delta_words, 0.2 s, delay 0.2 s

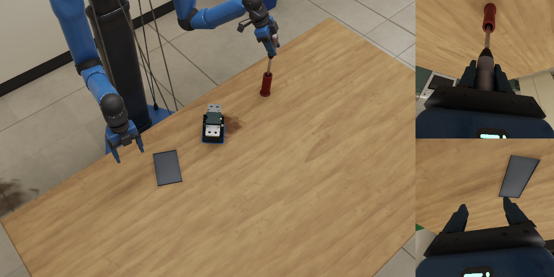R -286 1202 799, 11 98 -18, 87 0 49, 80. L 255 1097 1221, 45 88 -16, 36 -1 93, 39. Base. Camera 1359, -1 81 58, 100 1 0

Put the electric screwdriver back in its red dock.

R right 0 L down 51 away 1 close 38
